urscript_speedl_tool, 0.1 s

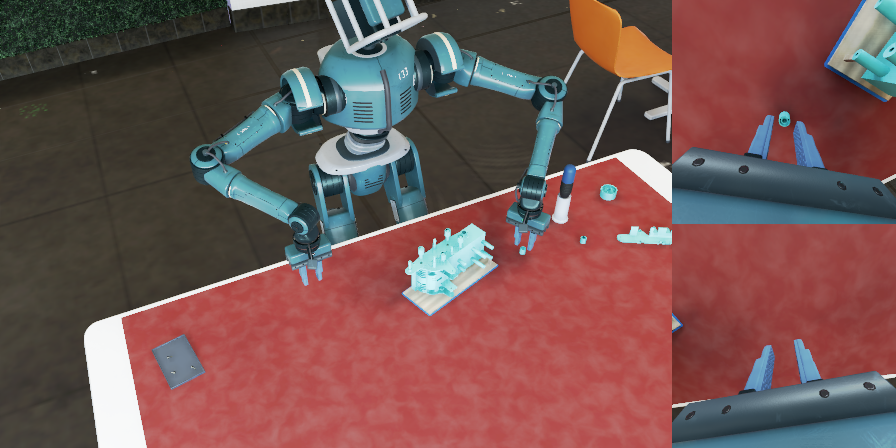R -157 1312 1234, 0 100 0, -91 0 -41, 29. L 449 1413 1424, 0 100 1, -80 0 60, 29. Base. Camera 1454, -5 67 74, 100 7 0

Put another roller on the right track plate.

speedl(in_tool([0.000, 0.000, 0.000, 0.00, 0.00, 0.00]), a=5) # right
rq_move(188) # right
speedl(in_tool([0.000, 0.000, 0.000, 0.00, 0.00, 0.00]), a=5) # left
rq_move(188) # left
set_base([0.000, 0.000, 0.00])
